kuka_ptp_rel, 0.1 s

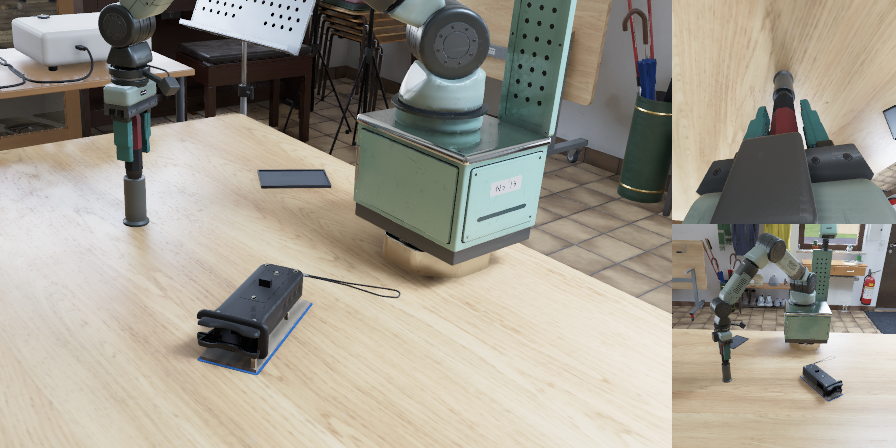R joints 31 50 -18 92 21 41 -2, 384 -397 902, -1 0 -100, -85 -53 0, 46. Camera 1019 914 1405, -59 -70 -40, -78 63 6

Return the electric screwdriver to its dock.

PTP_REL {A1 -0.03, A2 -0.11, A3 -0.04, A4 0.01, A5 -0.04, A6 0.10, A7 0.03}
